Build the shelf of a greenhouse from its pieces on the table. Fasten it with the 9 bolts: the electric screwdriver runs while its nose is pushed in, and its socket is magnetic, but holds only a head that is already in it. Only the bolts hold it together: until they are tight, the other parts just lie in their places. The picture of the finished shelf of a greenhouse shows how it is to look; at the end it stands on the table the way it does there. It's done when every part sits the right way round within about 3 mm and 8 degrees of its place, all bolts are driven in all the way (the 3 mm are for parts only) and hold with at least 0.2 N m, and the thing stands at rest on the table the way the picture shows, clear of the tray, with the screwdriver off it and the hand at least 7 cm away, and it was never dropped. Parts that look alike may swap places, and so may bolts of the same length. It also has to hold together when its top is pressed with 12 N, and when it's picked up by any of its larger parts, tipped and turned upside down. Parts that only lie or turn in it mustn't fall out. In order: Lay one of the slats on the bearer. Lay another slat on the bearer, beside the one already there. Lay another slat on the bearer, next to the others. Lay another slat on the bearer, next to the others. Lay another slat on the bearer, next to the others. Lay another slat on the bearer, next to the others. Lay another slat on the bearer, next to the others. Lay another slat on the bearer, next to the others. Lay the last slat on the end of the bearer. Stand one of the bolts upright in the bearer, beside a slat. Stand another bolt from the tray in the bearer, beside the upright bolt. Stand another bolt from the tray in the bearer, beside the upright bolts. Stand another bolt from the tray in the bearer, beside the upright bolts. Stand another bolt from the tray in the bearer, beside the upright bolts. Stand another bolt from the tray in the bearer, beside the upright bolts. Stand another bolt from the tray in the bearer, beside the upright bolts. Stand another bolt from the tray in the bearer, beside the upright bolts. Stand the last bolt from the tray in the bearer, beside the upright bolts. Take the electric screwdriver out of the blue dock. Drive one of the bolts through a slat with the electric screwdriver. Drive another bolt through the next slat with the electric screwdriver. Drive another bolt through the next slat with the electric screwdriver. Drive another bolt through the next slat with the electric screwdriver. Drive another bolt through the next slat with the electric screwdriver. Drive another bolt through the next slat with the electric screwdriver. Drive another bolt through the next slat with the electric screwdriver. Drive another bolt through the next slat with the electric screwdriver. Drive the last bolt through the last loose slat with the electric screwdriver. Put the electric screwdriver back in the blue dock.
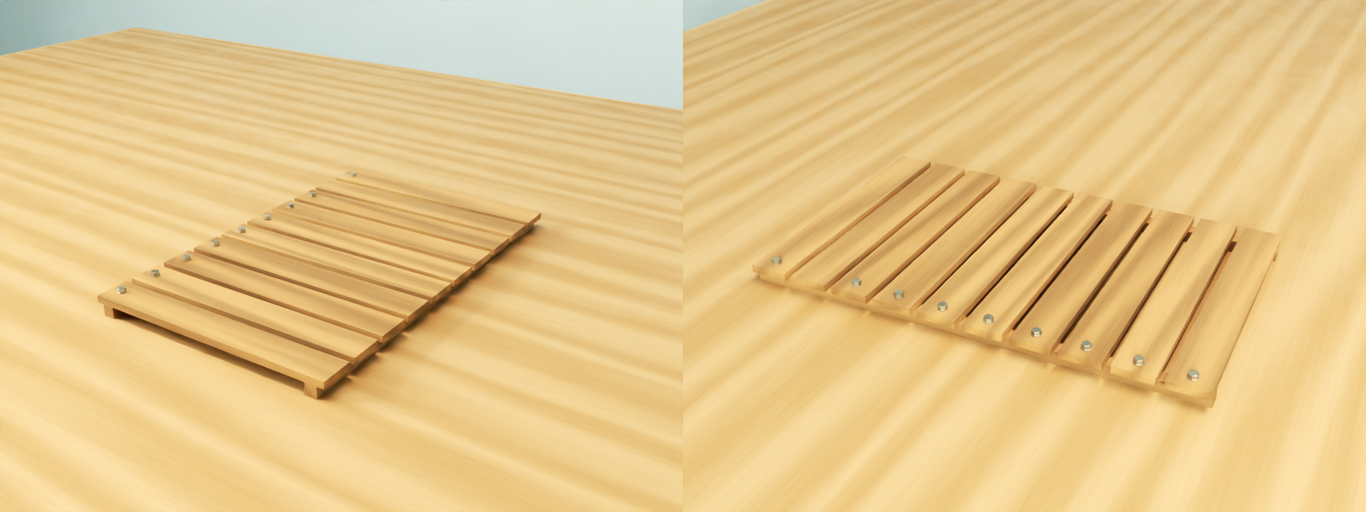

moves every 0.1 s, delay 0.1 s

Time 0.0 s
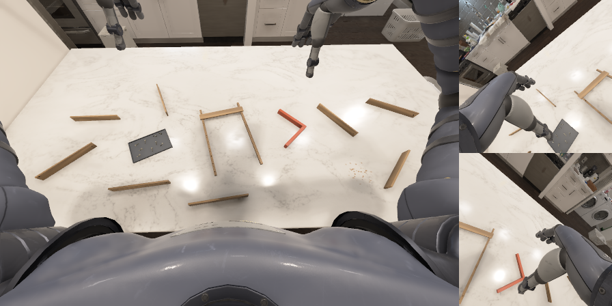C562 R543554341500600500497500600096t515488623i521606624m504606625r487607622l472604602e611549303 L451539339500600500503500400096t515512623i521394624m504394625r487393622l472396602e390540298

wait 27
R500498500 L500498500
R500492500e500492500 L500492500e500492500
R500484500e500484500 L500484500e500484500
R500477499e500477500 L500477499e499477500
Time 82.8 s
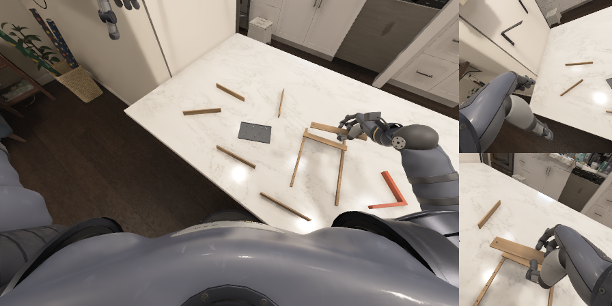C562 R603624336468592522540492591012t518529606i518565608m506545562r490543556l478542551e623598226 L451535339500600500504500400096t515512623i521394624m504394625r487393622l472396602e390535297

R500541499
R500534499
R500526499
R500516500
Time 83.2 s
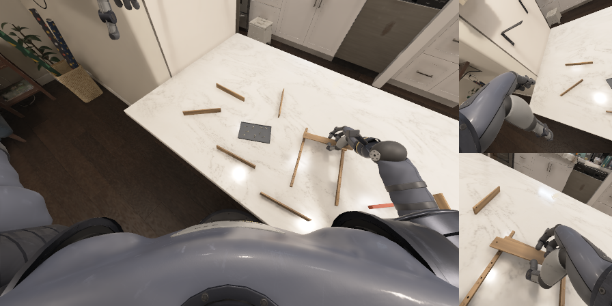C562 R603640336468592522540492591012t518529606i518565608m506545562r490543556l478542551e618603223 L451535339500600500504500400096t515512623i521394624m504394625r487393622l472396602e390535297

R500509500
hold
hold
hold
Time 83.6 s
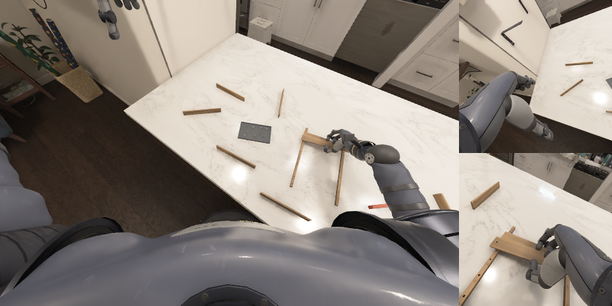C562 R603644336469592522540492591012t518529606i518565608m506545562r490543556l478542551e616605223 L451535339500600500504500400096t515512623i521394624m504394625r487393622l472396602e390535297

hold
hold
R500500500
hold
hold
Rt500506498
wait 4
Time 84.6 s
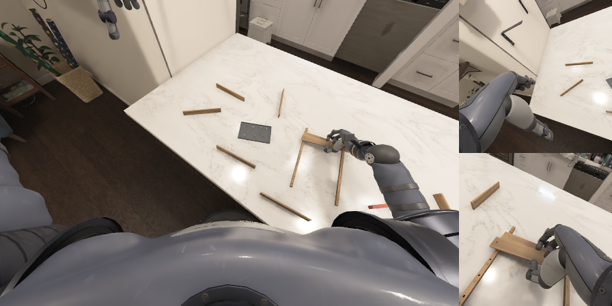C562 R603644336469592522540492591012t518529607i518565608m506545562r490543556l478542551e616605223 L451535339500600500504500400096t515512623i521394624m504394625r487393622l472396602e390535297

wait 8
R501503498
R503507497
R503509497
R501509499
R500508500
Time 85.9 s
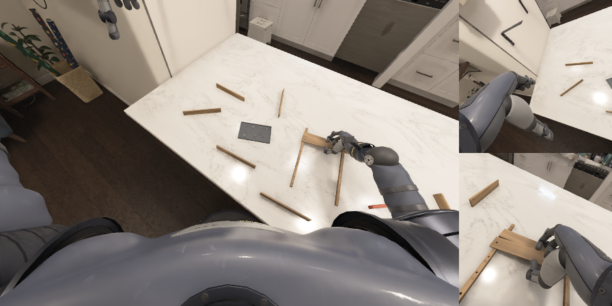C562 R604646335469592522540492591012t517529607i518565608m506545562r490543556l478542551e616605222 L451535339500600500504500400096t515512623i521394624m504394625r487393622l472396602e390535297

R500506500
R500504500
R500502500
R500501500
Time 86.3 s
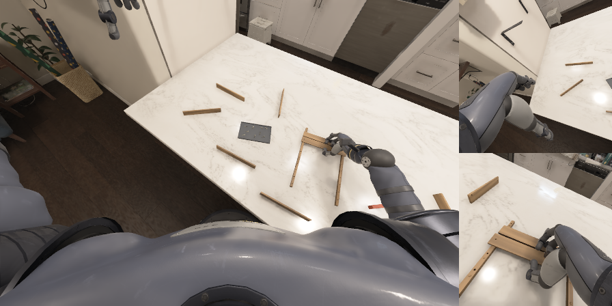C562 R604649335469592522540492591012t517529607i518565608m506545562r490543556l478542551e615606222 L451535339500600500504500400096t515512623i521394624m504394625r487393622l472396602e390535297

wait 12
Rt501506498
hold
hold
hold
hold
hold
hold
hold
hold
R500501499502499499500
R501500498504499498500t501505498i501495498
R501500498504500498500t500502499i500498499
Rt499500500i500501500
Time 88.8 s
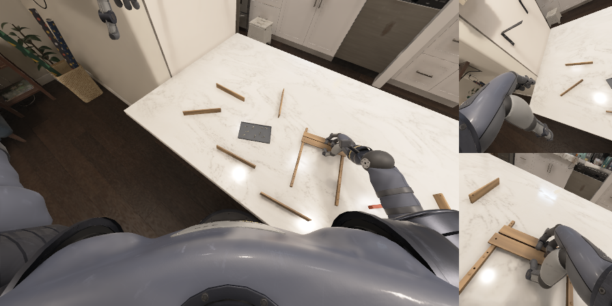C562 R604649335470592524539489591012t518529606i518565608m506545562r490543556l478542551e615606220 L451535339500600500504500400096t515512623i521394624m504394625r487393622l472396602e390535297

Rt499498500i499502500
Rt499496501i500503500
Rt500496500i500503500m500500501
Rm500499505r500499502l500499501
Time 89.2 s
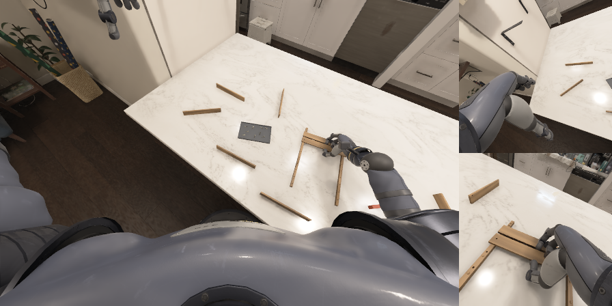C562 R605649335471592526540487591015t517527607i517567608m506545562r490543556l478542551e614606219 L451535339500600500504500400096t515512623i521394624m504394625r487393622l472396602e390535297

Rm500499506r500498506l501498505
Rm500500506r500498504l501499504
R501500500502500500500i499501500m500500506r500498506l500499503
R502500501504500499500m500500505r500499505l501498503
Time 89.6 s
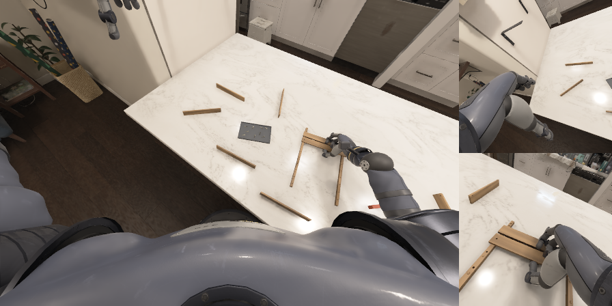C562 R605649335471592526540487591018t517524606i518569608m506544569r490541560l479540555e613607219 L451535339500600500504500400096t515512623i521394624m504394625r487393622l472396602e390535297

R503500501503500498500m500499504
R503500501l501499502
R501499502r500500501l500500501
hold
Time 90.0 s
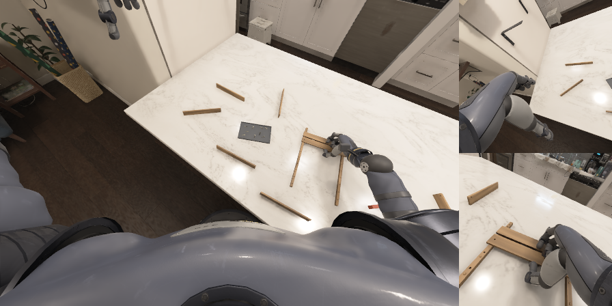C562 R606649335472591529539483590018t517524606i517570608m506543574r490540565l479538558e613607219 L451535339500600500504500400096t515512623i521394624m504394625r487393622l472396602e390535298

R500500502l500501501
hold
Rl500501501
Rt499500500
